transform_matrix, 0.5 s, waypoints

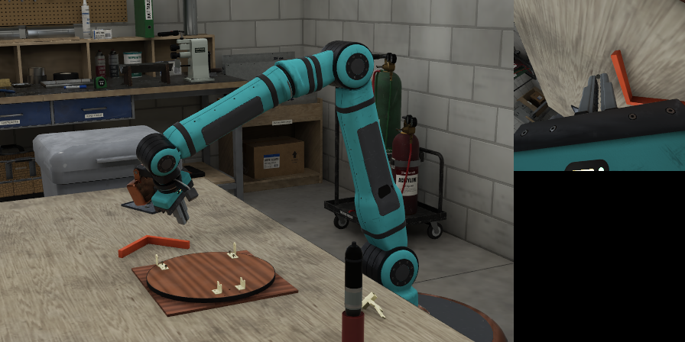R 640 -70 83, -37 -38 -85, 73 45 -52, 6. Camera 1220 1724 644, -39 -89 -23, -91 41 -2
matrix: -0.577 0.730 -0.368 0.640 0.809 0.449 -0.379 -0.070 -0.111 -0.516 -0.849 0.083; gripper: 0.006

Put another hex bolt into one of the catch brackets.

matrix: -0.773 0.526 -0.355 0.660 0.616 0.756 -0.220 0.054 0.152 -0.389 -0.909 0.082; gripper: 0.003
